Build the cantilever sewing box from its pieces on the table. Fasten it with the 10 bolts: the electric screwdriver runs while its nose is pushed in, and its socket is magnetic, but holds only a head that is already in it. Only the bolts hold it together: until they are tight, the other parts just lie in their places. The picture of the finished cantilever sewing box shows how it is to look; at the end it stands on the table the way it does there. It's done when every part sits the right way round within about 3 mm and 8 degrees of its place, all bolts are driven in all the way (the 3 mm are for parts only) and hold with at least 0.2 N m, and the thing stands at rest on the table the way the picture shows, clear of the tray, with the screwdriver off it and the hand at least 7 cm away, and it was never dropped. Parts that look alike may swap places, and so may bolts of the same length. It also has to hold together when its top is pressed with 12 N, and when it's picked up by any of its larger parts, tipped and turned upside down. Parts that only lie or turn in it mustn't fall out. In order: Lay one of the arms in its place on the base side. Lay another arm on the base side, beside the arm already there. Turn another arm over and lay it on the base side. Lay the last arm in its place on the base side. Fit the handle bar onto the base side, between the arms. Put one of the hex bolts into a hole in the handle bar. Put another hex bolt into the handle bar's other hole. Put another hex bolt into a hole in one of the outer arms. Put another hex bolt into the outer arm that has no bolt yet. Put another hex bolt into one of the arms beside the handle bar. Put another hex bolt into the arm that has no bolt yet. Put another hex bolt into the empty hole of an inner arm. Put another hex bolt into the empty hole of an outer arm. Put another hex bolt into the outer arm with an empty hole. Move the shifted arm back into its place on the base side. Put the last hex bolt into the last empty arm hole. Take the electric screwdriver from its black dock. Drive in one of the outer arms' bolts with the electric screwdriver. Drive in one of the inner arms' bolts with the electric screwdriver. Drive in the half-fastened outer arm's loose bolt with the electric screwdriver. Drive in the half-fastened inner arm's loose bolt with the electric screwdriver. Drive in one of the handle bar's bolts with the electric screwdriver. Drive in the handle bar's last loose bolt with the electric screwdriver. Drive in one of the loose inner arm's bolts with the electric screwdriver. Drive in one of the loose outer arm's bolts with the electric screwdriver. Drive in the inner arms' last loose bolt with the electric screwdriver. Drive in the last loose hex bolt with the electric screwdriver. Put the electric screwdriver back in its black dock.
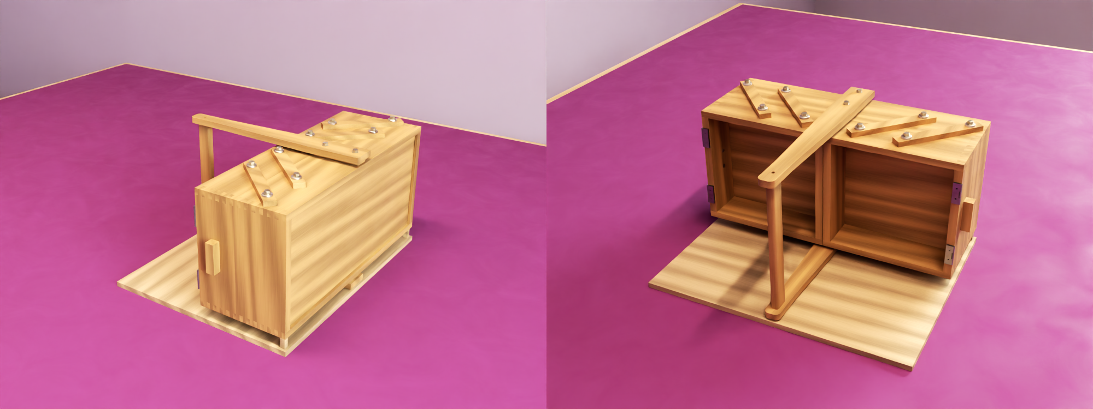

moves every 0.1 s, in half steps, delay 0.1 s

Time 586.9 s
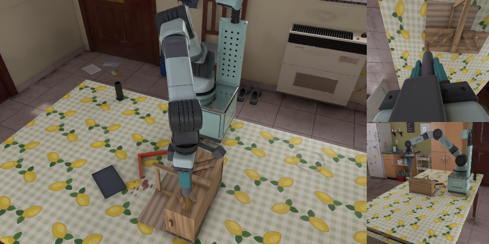C540 R495664384500600500517499599032e489584463

hold
hold
R500510500
hold
R500508500
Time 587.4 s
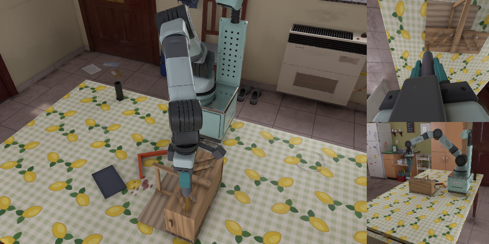C540 R495664384500600500517500599032e489584463

hold
hold
hold
R501510502
hold
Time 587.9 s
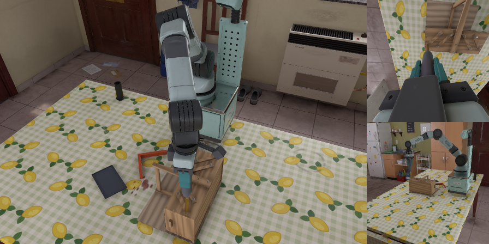C540 R495664384500600500517500599032e489584463

R500508500
hold
hold
R501510502
hold
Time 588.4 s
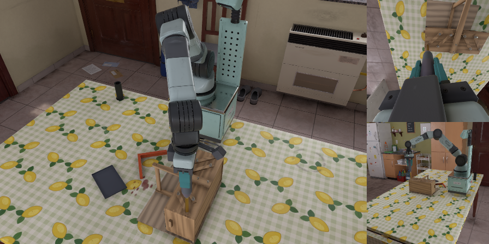C540 R495665384500600500517500599032e489584462

R500508500
hold
hold
R501510502
hold
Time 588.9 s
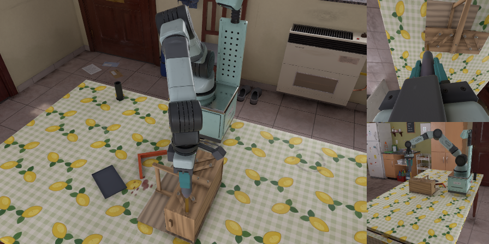C540 R495665384500600500517499599032e489584462

hold
R500508500
hold
hold
hold
